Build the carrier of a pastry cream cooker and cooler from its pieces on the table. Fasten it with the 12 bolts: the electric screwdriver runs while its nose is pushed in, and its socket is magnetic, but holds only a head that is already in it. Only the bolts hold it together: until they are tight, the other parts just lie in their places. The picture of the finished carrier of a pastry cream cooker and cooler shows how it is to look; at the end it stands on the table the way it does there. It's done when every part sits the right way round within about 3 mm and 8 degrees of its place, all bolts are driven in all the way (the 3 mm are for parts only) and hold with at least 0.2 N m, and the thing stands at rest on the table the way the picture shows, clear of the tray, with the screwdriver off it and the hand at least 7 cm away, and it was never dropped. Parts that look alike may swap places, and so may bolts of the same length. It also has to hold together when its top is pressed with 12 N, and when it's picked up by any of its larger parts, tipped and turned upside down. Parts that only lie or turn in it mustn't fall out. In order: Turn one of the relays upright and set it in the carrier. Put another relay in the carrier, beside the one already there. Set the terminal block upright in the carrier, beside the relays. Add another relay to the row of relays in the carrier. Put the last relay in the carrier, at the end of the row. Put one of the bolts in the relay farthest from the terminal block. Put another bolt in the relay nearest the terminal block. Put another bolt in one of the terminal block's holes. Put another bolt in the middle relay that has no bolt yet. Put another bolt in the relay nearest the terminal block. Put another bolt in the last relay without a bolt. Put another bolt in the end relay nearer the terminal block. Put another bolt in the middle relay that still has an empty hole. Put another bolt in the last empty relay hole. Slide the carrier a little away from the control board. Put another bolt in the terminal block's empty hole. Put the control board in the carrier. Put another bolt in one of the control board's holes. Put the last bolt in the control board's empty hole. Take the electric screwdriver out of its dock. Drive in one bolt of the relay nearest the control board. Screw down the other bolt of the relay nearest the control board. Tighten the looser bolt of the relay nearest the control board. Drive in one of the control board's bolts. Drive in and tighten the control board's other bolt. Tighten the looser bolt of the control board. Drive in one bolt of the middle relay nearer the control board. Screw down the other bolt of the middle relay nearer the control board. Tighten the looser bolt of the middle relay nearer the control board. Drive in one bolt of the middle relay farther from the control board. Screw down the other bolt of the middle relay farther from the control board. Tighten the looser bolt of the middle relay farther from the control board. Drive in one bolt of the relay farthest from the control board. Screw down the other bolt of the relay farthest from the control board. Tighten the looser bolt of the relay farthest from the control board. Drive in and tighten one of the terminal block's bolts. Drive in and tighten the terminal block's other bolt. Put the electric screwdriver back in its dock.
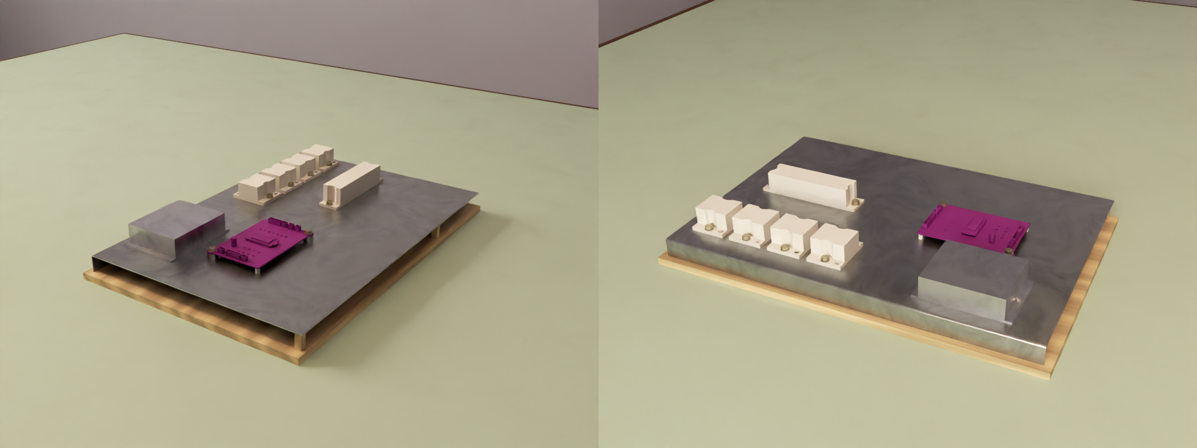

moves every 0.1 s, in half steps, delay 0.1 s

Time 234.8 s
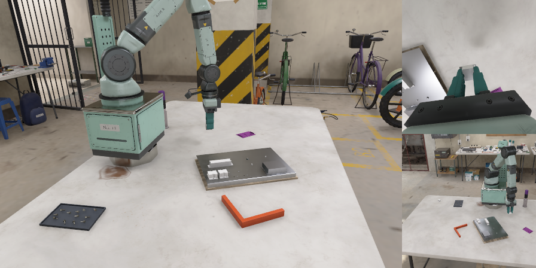C522 R503606528500600500491500600023e484468522

R526498396500496500500
R526500396500496500500
R527502393497496501500
R529504393498496499500
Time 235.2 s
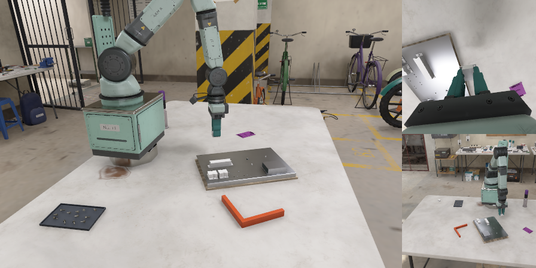C522 R509606506500600500487500599023e487468503

R528510397500496500500
R527514399500496500500
R524516400
R524516402498496499500
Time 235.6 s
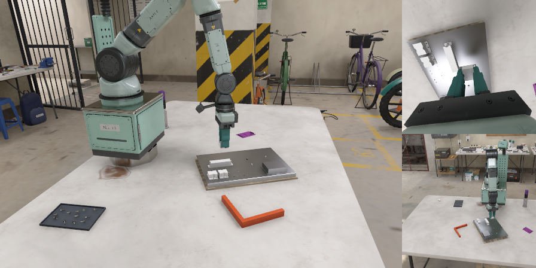C522 R515608483499600500484500599023e488472485

R520518411
R518522421500498500500
R514526443500498500500
R511532461
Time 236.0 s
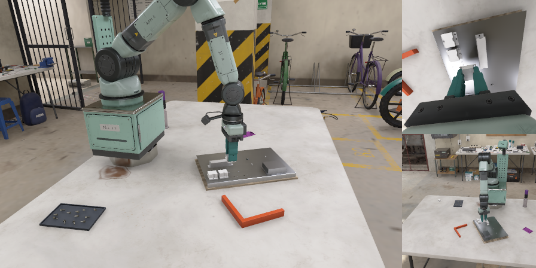C522 R519612464499600500482500598023e488478471

R505528481
R500520494
R500512500
hold
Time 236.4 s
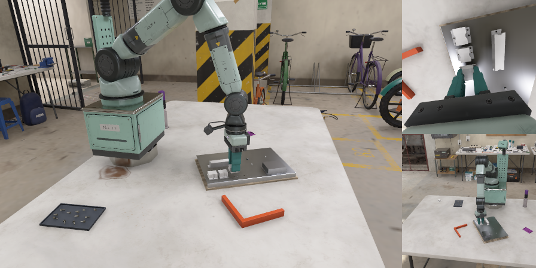C522 R520618458499600500481500598023e490484466

hold
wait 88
R500502500
R498504499
R499506497
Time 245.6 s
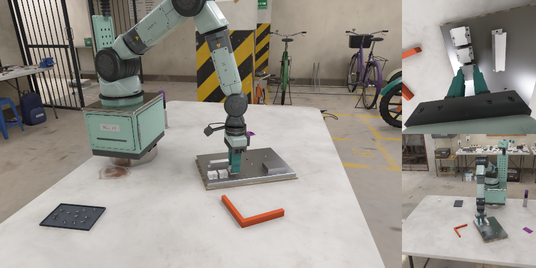C522 R521618459499600500481500598023e490484467

R497506497
R497506497
R496506499
R498506499
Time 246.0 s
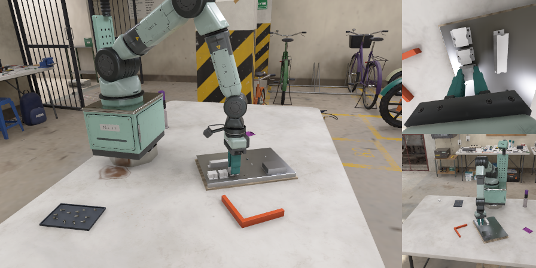C522 R520619458499600500481500598023e491485466

hold
R500504500
R500504500
R500504500
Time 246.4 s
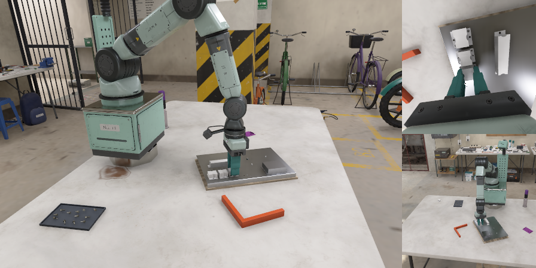C522 R520620458499600500481500598023e491486466

R500506500
hold
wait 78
R500504500500500500514
R500504500500500500508
